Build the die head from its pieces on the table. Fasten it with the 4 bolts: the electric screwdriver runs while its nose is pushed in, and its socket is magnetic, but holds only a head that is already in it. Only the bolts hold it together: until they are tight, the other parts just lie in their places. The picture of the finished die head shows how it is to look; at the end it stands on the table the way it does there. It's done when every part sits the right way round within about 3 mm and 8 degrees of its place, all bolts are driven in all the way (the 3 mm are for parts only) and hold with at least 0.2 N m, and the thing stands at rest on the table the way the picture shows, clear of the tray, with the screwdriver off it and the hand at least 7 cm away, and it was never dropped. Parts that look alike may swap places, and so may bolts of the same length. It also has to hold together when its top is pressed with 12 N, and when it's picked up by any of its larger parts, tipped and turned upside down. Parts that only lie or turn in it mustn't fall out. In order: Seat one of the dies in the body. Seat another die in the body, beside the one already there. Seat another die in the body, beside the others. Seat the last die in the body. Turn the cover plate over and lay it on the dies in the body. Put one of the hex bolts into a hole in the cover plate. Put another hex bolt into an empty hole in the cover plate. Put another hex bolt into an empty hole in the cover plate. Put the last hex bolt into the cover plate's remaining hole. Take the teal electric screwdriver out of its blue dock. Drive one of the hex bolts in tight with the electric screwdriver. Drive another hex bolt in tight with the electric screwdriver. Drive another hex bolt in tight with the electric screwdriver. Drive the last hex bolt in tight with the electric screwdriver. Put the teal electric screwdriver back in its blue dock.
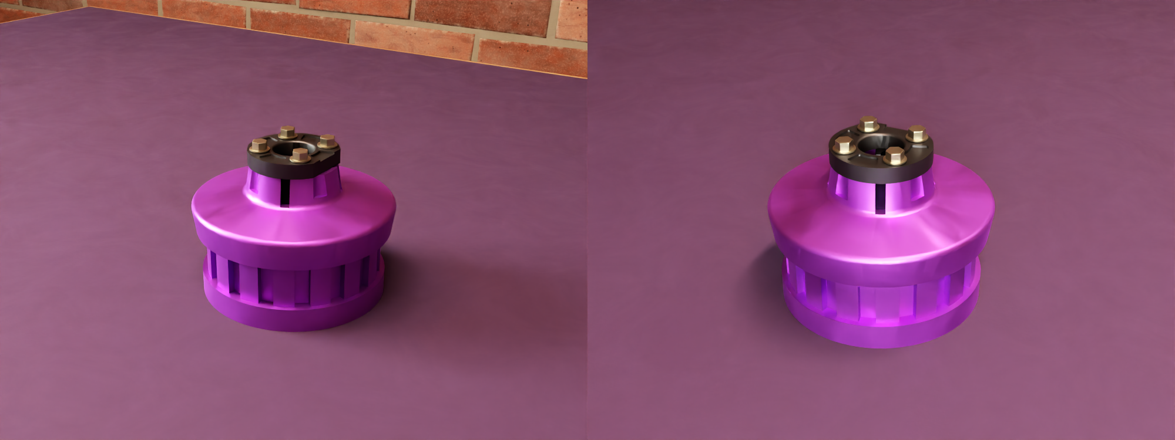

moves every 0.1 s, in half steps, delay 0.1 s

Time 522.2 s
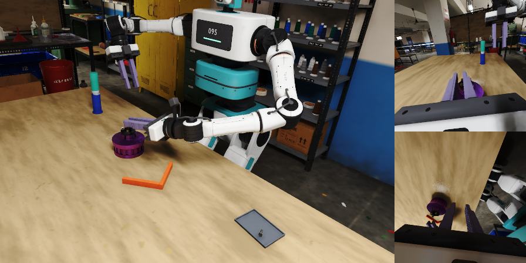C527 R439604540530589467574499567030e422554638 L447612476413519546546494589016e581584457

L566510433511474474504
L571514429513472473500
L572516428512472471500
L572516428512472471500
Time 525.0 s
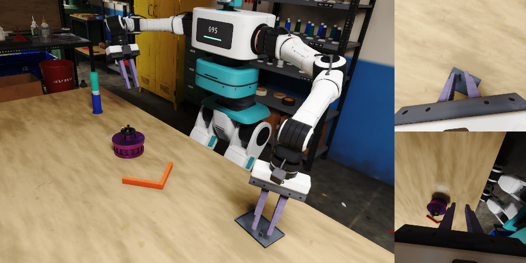C527 R439604540530589467574499567030e422553638 L552638385488599494406490532028e597552451

hold
hold
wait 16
L500500500499500498492
L500508500
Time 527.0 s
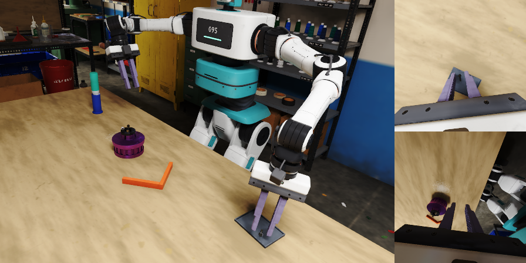C527 R439604540530589467574499567030e422553638 L552638385488599494406491532028e597552451

L499516498500500500490
L499520498
L497518499
L500518500
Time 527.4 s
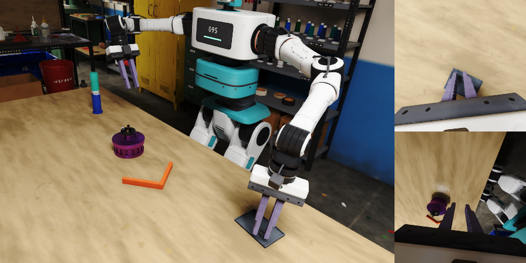C527 R439604540530589467574499567030e422553638 L552642385488599494406491532018e596553451

L500516500
L499510498
hold
hold
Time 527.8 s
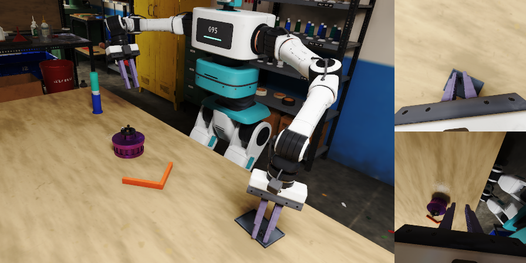C527 R439604540530589467574499567030e422553638 L552644384488599494406491532018e595554451

L502502499500500500494
hold
hold
L502502499500500500504
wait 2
L500502500500500500488
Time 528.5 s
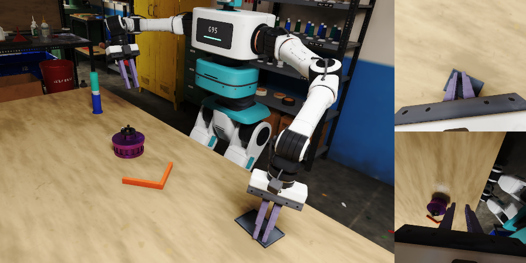C527 R439604540530589467574499567030e422553638 L552644384488599494406491532012e595554451

hold
hold
hold
hold
hold
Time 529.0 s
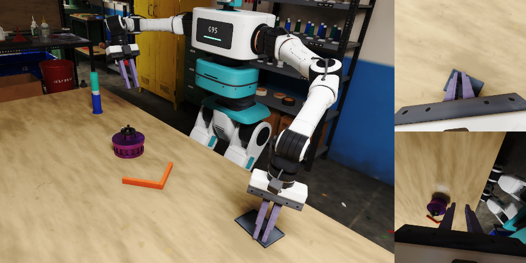C527 R439604540530589467574499567030e422553638 L552644384488599494406491532011e595554451

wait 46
R494498502503502501505 L500496500
R481494512505504502500 L496478501
R461490522509504505514 L486456508498504505500
R442484532513506510500 L467444524494512513500
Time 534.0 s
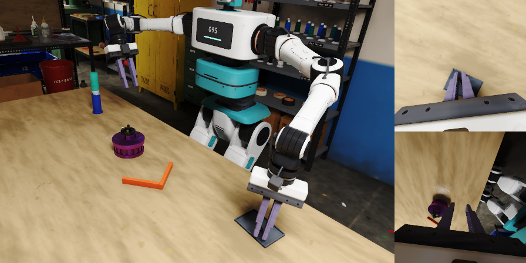C527 R434602543528591470576499565044e422552638 L550639385487599493406490533011e598552451

R427480538516510513510 L450442542493520520500
R418478543519512514500 L437442553491526525500
R414478549520512513506 L431440560490528530500
R413478552520510513500 L430442562489528532500
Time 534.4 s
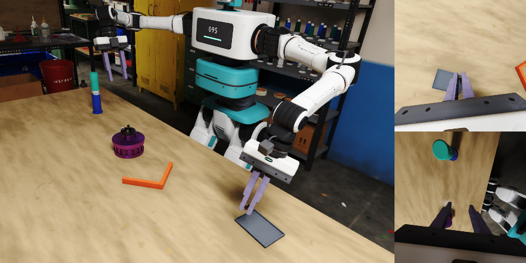C527 R417598552516597481581498558060e422549638 L537626396468594489417477551011e611549456

R413478552521510515505 L429448565489530532500
R412476550521512515500 L429458569489530532500
R417476546519512514500 L428466572489530532500
R428484540518510512500 L426476573489530532500
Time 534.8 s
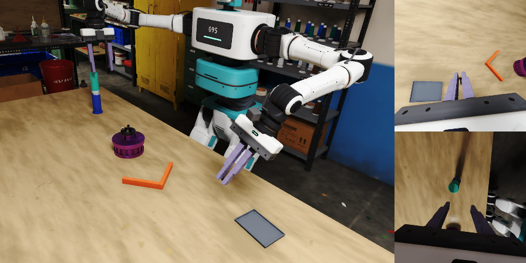C527 R400593562507599492586498552065e421546636 L523617409447584490435467568011e617548460

R445496530515506511500 L422484574489530530500
R468510517 L423490576489528530500
R486516508503502503505 L422492579489528532500
R495512504 L421492577489530530500
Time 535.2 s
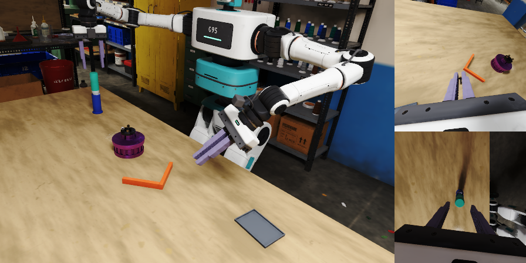C527 R390593568501600500588499548065e421545634 L506614426427569497460461583011e620549461

R499504498501500502500 L421492577489530530500e474512484
L423492576489528530500
R500500500500500500505 L425492575487528531500
R500500500500500500497 L426494579487530531500
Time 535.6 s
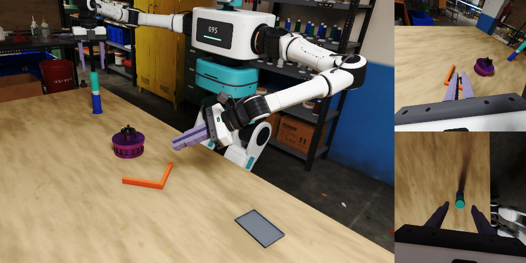C527 R389594568500600501588499548070e421545634 L486612445413548511493465593011e612554457

L427494581487530531500
L427496581487528531500
R500500500500500500507 L427496581489528530500
L429492580489530530500
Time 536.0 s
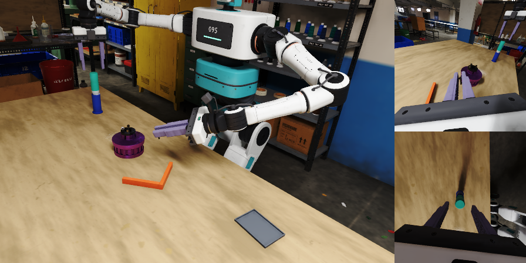C527 R389594568500600501588499548069e421545634 L469611463408529528521475595011e602569456

L430490578487528531500e435572511
L432494577487528531500
L438498572490526528500
L451508554491518521500
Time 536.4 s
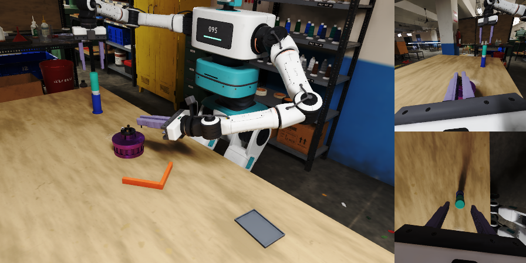C527 R389594568500600501588499548067e421545634 L453609480412511546545491589011e586585460

L467516537494512513500
L484522519496506506500
L496524506
L501516502
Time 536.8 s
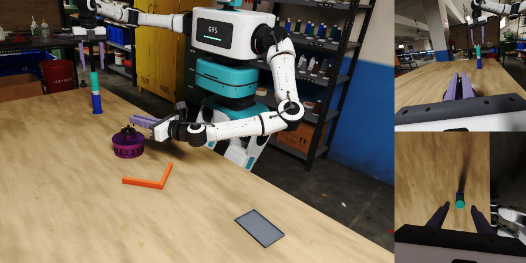C527 R389594568500600501588499548067e421545634 L449613485414507551551498586011e580591463

hold
hold
hold
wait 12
L499500498504500499500
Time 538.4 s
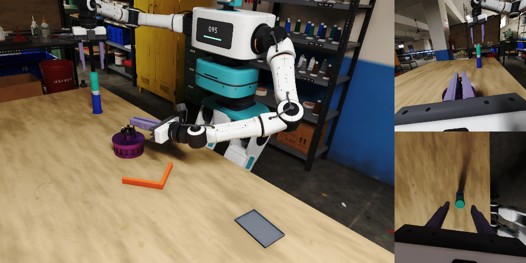C527 R389594568500600501588499548067e421545634 L449614485414507551551497586011e580591463

L497502497509500496500
L496504495510500494500
L499506496
L500506500
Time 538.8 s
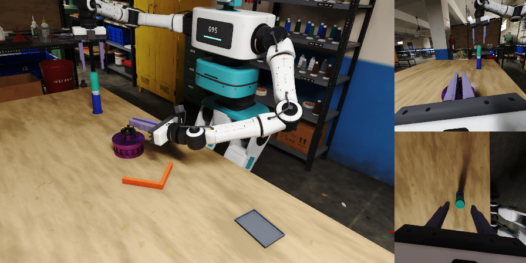C527 R389594568500600501588499548067e421545634 L448615484414507551550491586011e578591463

L501506502
L500506500
L500506500
L500504500
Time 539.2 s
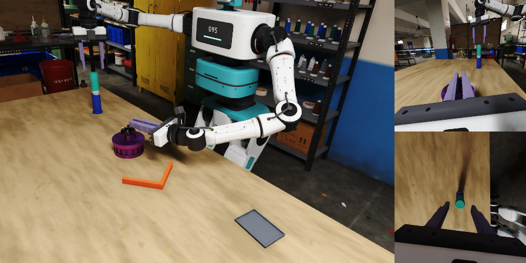C527 R389594568500600501588499548067e421545634 L448616485414507551550491586011e578592464

L500502500
L500502500
hold
hold
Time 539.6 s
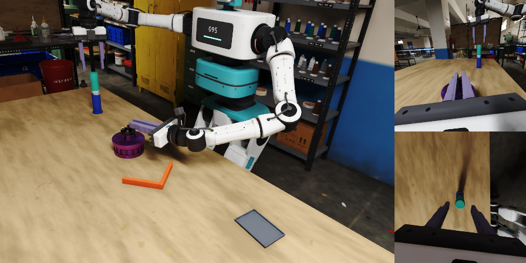C527 R389594568500600501588499548067e421545634 L448617485414507551550491586011e578592464

hold
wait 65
R500510500500500500489 L500502500
R500530500 L500504500
R499548503500500500484 L498508501
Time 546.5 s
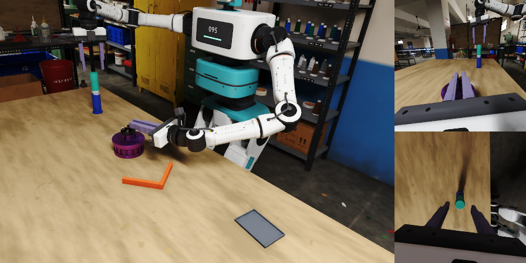C527 R389597568500600501588499548067e421546634 L448617485414507551550491586011e578592464

R496556501 L498508501
R498560501498500501481 L500508500
R500562500 L500508500
R501554502500500500500e502510506 L500506500500500500514
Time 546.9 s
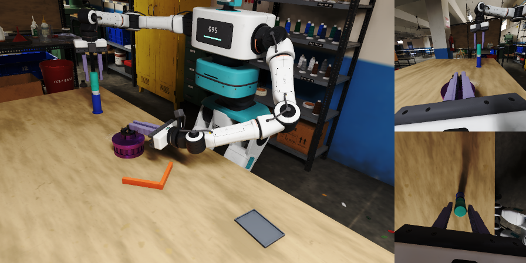C527 R389610568500600501588500548048e421550636 L448619485414507551550491586011e578593465

R501542502 L500504500500500500505
R500528500
hold
R499500498500500500503
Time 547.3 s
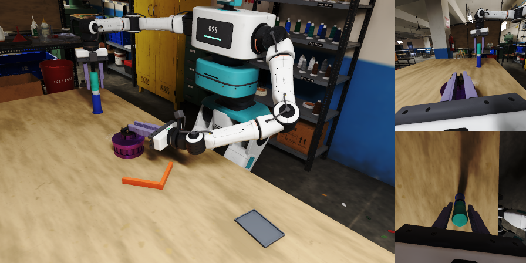C527 R389617568500600501588499548048e421551636 L448619485414507551551491586024e577593465

R500498500500500500486
R500500500
hold
hold
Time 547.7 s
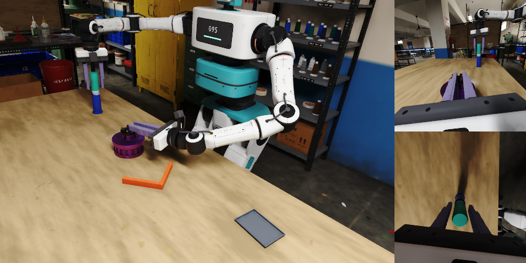C527 R389617568500600501588499548051e421551636 L448619485414507551550491586016e577593465

hold
hold
R502500499500500500490 L500498500
R502500499500500500490 L500492500
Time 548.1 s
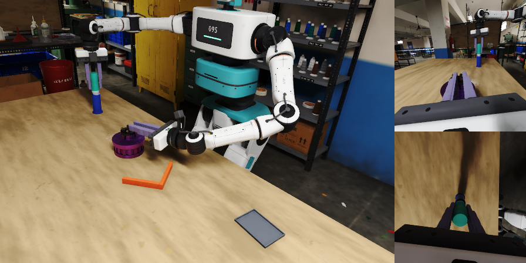C527 R389617568500600501588500548035e421551636 L448619485414507551550491586016e577593465

R502500499500500500490 L500484500
L502482499
L502484499
hold
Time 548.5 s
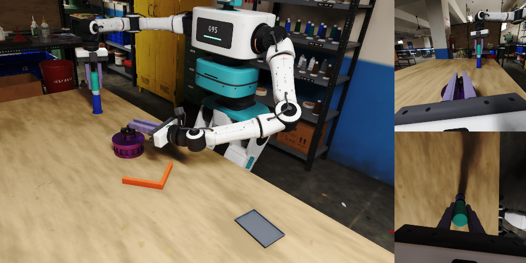C527 R389617568499600501588500548035e422551636 L448616485414507551550491586016e578592464

hold
L500500500
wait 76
R500498500
R500484500 L506498498495502498500
R500464500 L514496492491504493500
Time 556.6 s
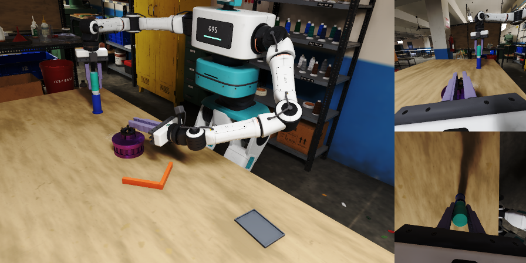C527 R389616568500600501588500548035e421551636 L448615485414507551551491586016e579591463

R500440500 L523492487485506489500
R500428500500500500500 L526490485479508485500
R500424500 L531488481474508483500
R499428503 L535488480473510481500e513422462
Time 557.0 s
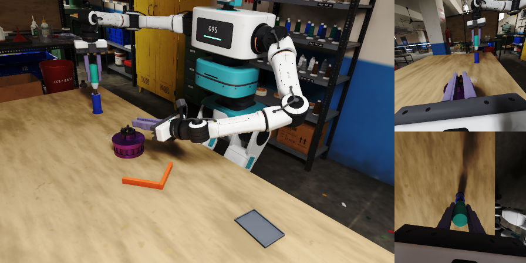C527 R389603568500600501588499548035e421547635 L453613482418523553554498584016e582579456

R499442503 L537488479472510479500
R500456500 L536488477472510479500
R504464494e499480492 L538488476473510481500
R510470487500498500500 L539488474471510481500
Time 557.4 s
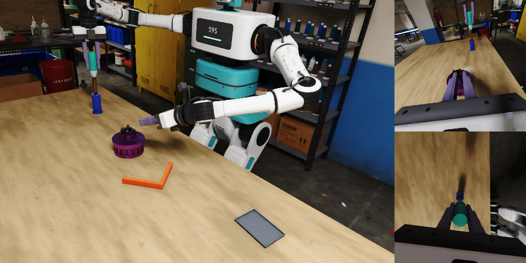C527 R389591568500600501588499548035e420543633 L461611477427546551560507580016e585563451

R524482469500494500500 L537488474470510480500
R539492448500490500500 L536490477472510479500
R550494432500488500500 L537486474472510479500
R558494425500486500500e494482448 L540486475472510479500
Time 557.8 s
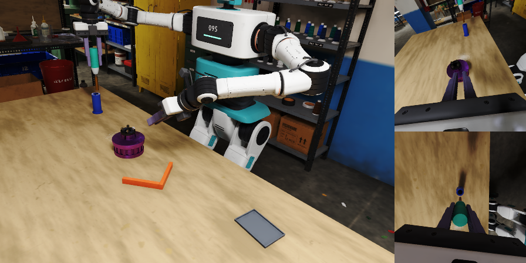C527 R394588562500600501586499552035e420542629 L468608472438564545566513574016e585554449

R558494423500486500500 L539486474473510481500
R555494422500486500500 L537486474473510481500e495464498
R557498421499486498500 L533484474475510482500
R557502421497486499500 L529490480478508483500
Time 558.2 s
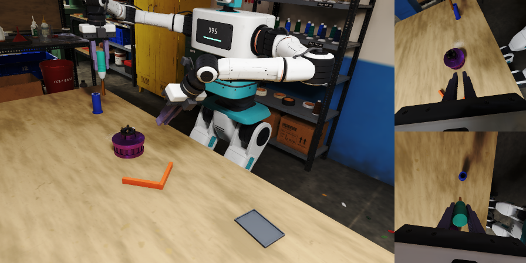C527 R409587542500600502579499562035e419539612 L478604466453583532575518564016e585545449

R557502421498486501500 L522494485482506488500
R555498422500486500500 L517494489488504492500
R556496424500486500500 L510496492494502496500
R558498423498486501500 L503498497
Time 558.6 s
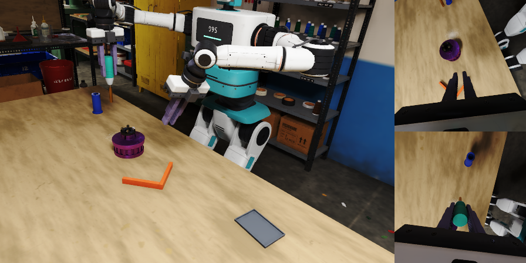C527 R421588525500600502571499570035e421538595 L482603463462589523579518559016e584542449

R558498423498488501500
R557496421500488500500
R557496421498486501500
R557498421498486501500
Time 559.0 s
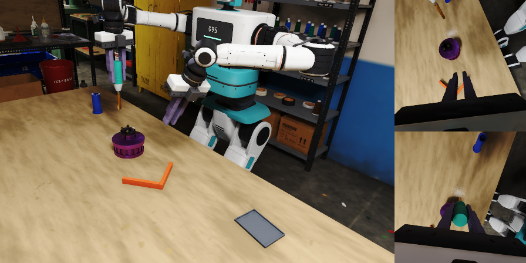C527 R434588507500600502564499577035e428536578 L482603463462590523579518559016e584542449

R555496422498486501500
R554496425498486501500
R547498434498488501500
R539504446498490501500
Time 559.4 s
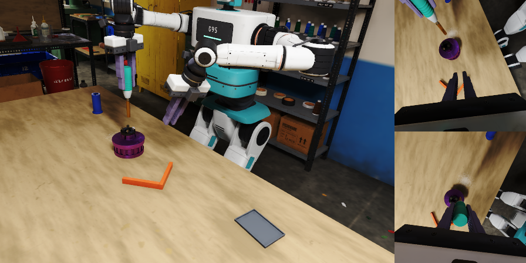C527 R447587491500600501555499583035e440535562 L482603463462590523579518559016e584542449

R525512466
R512518487500498500500
R503514497
hold
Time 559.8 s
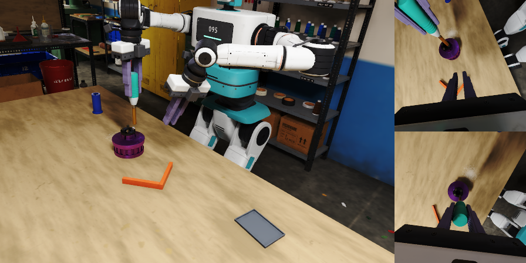C527 R451591484500600501552499585035e444536558 L482603463462590523579518559016e584542449

hold
hold
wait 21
R494502502
R489508504
